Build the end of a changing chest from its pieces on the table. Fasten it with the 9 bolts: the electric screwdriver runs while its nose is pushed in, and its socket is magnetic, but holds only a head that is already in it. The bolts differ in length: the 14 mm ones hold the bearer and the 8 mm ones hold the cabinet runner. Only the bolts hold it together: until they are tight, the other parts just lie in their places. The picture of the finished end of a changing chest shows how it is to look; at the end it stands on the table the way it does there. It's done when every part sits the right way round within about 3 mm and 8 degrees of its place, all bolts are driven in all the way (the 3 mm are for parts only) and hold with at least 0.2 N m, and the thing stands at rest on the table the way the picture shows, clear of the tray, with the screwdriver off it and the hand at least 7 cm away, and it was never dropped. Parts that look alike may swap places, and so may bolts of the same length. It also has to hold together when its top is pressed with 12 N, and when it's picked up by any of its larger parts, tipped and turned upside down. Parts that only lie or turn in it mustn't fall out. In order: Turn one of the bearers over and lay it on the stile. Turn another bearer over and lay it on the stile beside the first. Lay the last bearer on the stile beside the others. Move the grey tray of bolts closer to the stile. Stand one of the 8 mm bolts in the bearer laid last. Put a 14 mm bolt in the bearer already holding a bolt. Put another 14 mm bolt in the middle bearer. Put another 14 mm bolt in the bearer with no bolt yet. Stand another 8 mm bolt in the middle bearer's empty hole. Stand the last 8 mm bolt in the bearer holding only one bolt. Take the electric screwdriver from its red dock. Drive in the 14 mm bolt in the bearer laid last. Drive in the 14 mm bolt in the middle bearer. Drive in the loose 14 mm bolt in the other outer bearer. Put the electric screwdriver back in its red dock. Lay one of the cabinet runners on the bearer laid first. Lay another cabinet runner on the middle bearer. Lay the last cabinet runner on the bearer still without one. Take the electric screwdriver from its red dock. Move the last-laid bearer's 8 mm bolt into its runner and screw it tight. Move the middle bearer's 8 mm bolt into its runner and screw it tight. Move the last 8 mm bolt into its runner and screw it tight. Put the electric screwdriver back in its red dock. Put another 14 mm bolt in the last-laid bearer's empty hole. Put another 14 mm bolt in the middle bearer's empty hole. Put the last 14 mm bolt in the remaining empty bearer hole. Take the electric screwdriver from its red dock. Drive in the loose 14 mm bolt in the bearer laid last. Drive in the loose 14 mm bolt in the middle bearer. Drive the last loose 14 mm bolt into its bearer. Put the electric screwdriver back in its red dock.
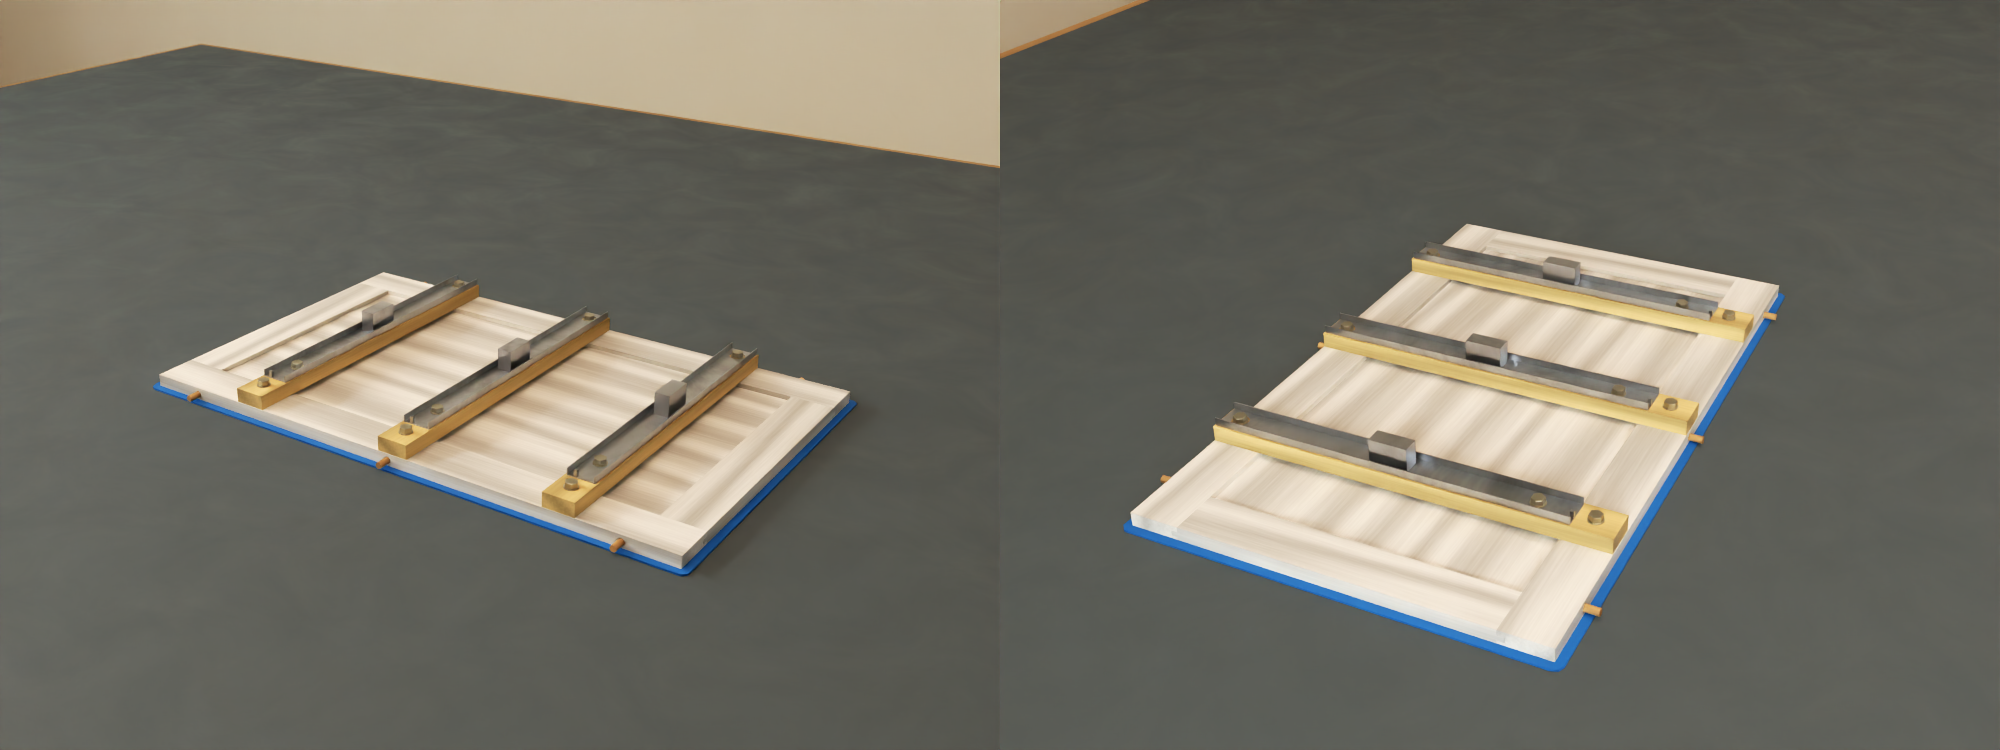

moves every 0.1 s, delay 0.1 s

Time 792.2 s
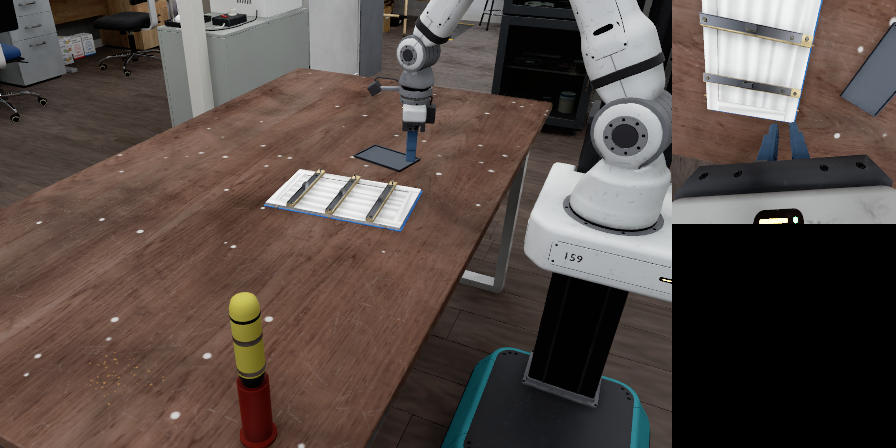C530 R541625539500600501512499599015e583493500

B542500502
R499500499 B536500503
B525500503
R500500501
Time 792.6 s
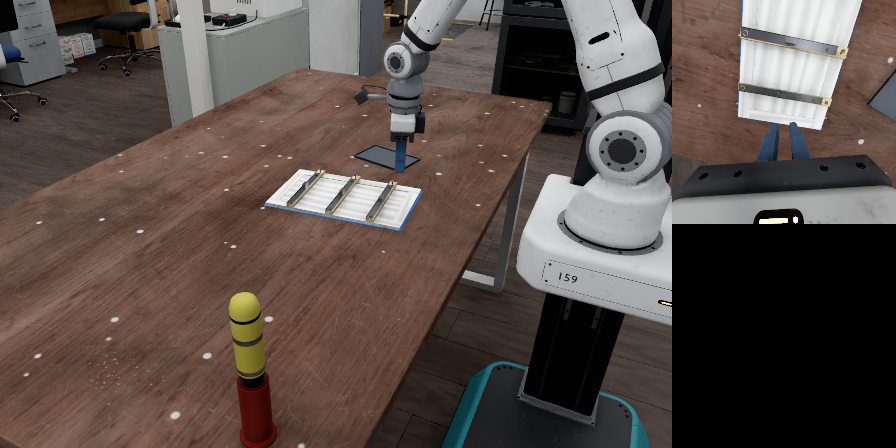C530 R533625523500600501512499599015e576493486

hold
hold
hold
R500500499
